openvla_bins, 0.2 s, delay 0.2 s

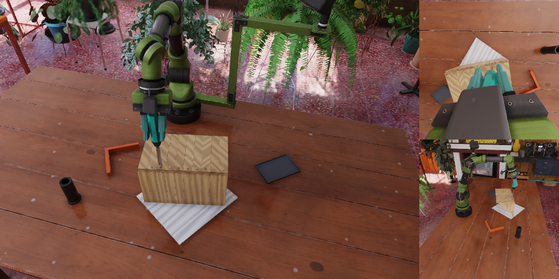R -149 -12 815, -3 91 41, -100 -5 2, 32. Camera 887, 2 -72 -70

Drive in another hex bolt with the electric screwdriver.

128 130 130 128 128 128 0
